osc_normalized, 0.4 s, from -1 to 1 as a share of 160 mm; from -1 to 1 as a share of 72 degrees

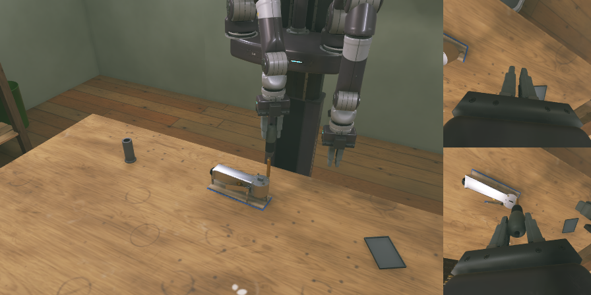R 426 96 265, 5 4 -100, -55 84 0, 34. L 352 290 172, 0 0 -100, -32 95 0, 13. Base. Camera 1332 421 861, -72 -40 -56, -48 88 -1

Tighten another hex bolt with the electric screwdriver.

[-0.004, 0.001, -0.020, 0.000, -0.003, 0.000, 1.00, 0.000, 0.000, 0.000, 0.000, 0.000, 0.000, 0.73, 0.000, 0.000, 0.000]
